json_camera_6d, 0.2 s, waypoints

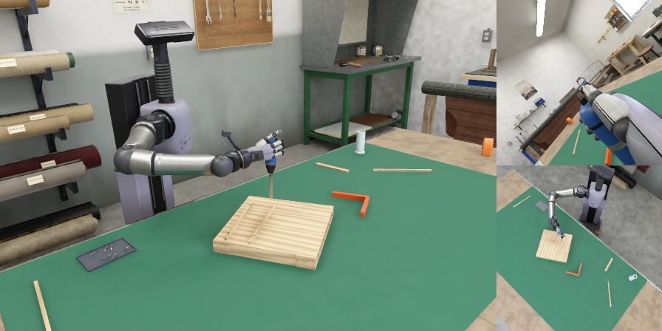R 80 -84 1245, 43 -47 77, 89 9 -44, 0, tips 56 80 67, 19 50 80, 4 44 78, -11 46 76. Base. Camera 654, -4 -93 -37
{"arm": {"position": [0.080, -0.084, 1.245], "rotation": [-0.133, -0.880, -0.456, 0.893, 0.093, -0.440], "gripper": 0.000, "thumb": [0.056, 0.080, 0.067], "index": [0.019, 0.050, 0.080], "middle": [0.004, 0.044, 0.078], "ring": [-0.011, 0.046, 0.076]}, "base": [0.000, 0.000, 0.000]}

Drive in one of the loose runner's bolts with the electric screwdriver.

{"arm": {"position": [0.080, -0.070, 1.250], "rotation": [-0.132, -0.882, -0.452, 0.894, 0.091, -0.439], "gripper": 0.000, "thumb": [0.054, 0.080, 0.067], "index": [0.019, 0.049, 0.078], "middle": [0.004, 0.044, 0.075], "ring": [-0.010, 0.046, 0.075]}, "base": [0.000, 0.000, 0.000]}
